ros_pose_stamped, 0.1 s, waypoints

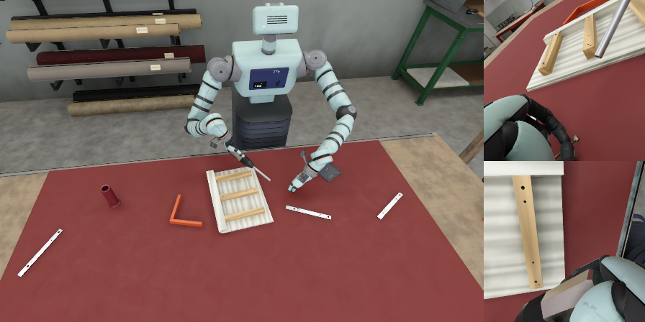R 471 -175 114, 53 74 -42, -51 -12 -85, 25, tips 14 20 104, 19 59 105, 3 55 106. L 602 37 13, -16 -12 -98, -65 76 1, 0, tips 15 -34 89, 17 -45 90, 5 -38 53. Base. Camera 1255 -294 981, -66 10 -75, 13 99 1
right_pose: {position: {x: 0.4712, y: -0.1753, z: 0.1143}, orientation: {x: -0.743, y: 0.396, z: -0.073, w: 0.535}}
right_gripper: {position: 0.0247}
right_thumb: {thumb_x: 0.0137, thumb_y: 0.0197, thumb_z: 0.1043}
right_index: {index_x: 0.0188, index_y: 0.0589, index_z: 0.1055}
right_middle: {middle_x: 0.0033, middle_y: 0.0552, middle_z: 0.1056}
left_pose: {position: {x: 0.6018, y: 0.0366, z: 0.0128}, orientation: {x: 0.343, y: -0.934, z: 0.028, w: 0.099}}
left_gripper: {position: 0.0000}
left_thumb: {thumb_x: 0.0154, thumb_y: -0.0344, thumb_z: 0.0892}
left_index: {index_x: 0.0165, index_y: -0.0448, index_z: 0.0902}
left_middle: {middle_x: 0.0054, middle_y: -0.0382, middle_z: 0.0525}
base: {forward: 0.0000, left: 0.0000, turn_left: 0.000}

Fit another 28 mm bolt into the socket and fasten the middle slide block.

right_pose: {position: {x: 0.4705, y: -0.1753, z: 0.1157}, orientation: {x: -0.743, y: 0.395, z: -0.073, w: 0.535}}
right_gripper: {position: 0.0102}
right_thumb: {thumb_x: 0.0159, thumb_y: 0.0390, thumb_z: 0.0991}
right_index: {index_x: 0.0164, index_y: 0.0397, index_z: 0.0987}
right_middle: {middle_x: 0.0037, middle_y: 0.0505, middle_z: 0.1042}
left_pose: {position: {x: 0.6106, y: 0.0210, z: 0.0114}, orientation: {x: 0.406, y: -0.907, z: 0.043, w: 0.102}}
left_thumb: {thumb_x: 0.0163, thumb_y: -0.0422, thumb_z: 0.0852}
left_index: {index_x: 0.0179, index_y: -0.0359, index_z: 0.0832}
base: {forward: 0.0000, left: 0.0009, turn_left: 0.000}
